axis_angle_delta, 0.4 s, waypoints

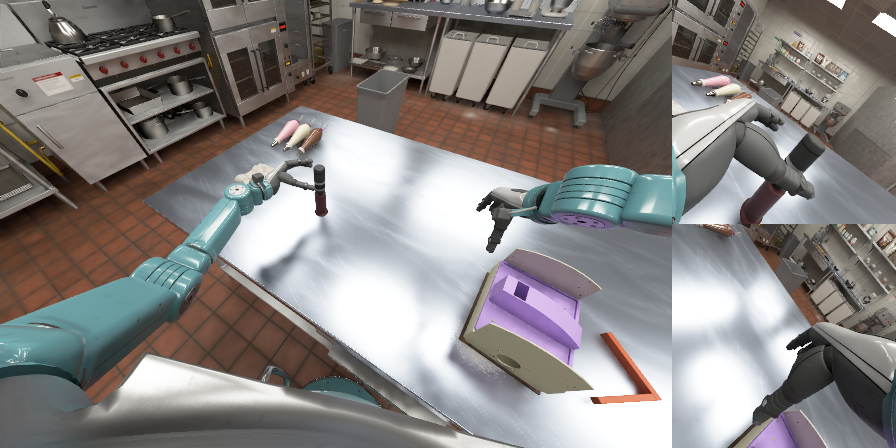R 517 -259 210, 0 0 -100, 100 0 0, 71, tips 15 -12 123, 15 106 124, 7 43 74. L 670 204 166, 32 -92 -21, -95 -32 -6, 96, tips 15 10 123, 21 -104 125, 4 -104 125. Base. Head 11 51. Camera 137 15 614, 62 12 -78, 20 -98 0

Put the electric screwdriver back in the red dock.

right gripper: 7.1; thumb: -0.1 0.0 -0.1; index: 0.0 -0.1 0.0; middle: 0.0 0.0 0.0
left position: -0.8 2.7 4.4; rotation: -0.53 0.02 -0.85 0.2; thumb: 0.0 0.0 0.0; index: 0.0 0.0 0.0; middle: 0.0 0.0 0.0
